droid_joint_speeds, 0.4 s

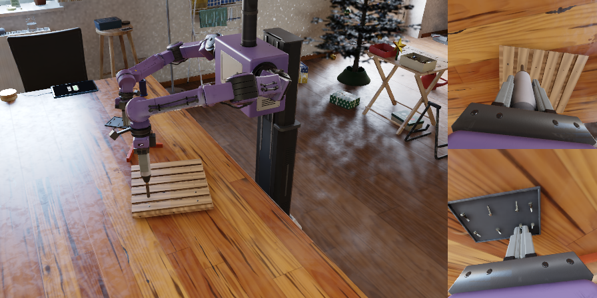R joints 46 66 122 99 52 86 133, 514 -332 21, 14 16 -98, -77 64 -1, 3. L joints 116 39 53 78 88 90 -16, 593 272 167, 1 0 -100, -32 -95 0, 37. Torso joints 700. Base. Camera 883 1519 987, -37 -77 -52, -90 43 0

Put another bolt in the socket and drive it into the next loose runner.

[0.20, -0.14, -0.17, -0.11, -0.24, 0.36, -0.06, 0.93, -0.01, 0.00, 0.00, -0.01, 0.00, 0.00, 0.00, 0.71, 0.000, 0.000, 0.000, 0.000]
